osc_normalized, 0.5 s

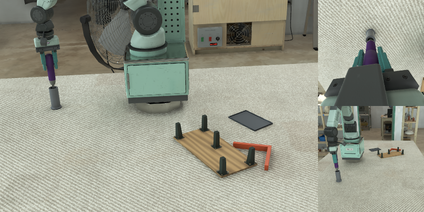R -21 -442 190, 0 0 -100, -29 96 0, 35. Camera 1819 -7 840, -91 0 -42, 3 100 -4

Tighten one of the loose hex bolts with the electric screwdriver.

[0.040, 0.005, 0.515, -0.001, -0.004, 0.054, 0.99]
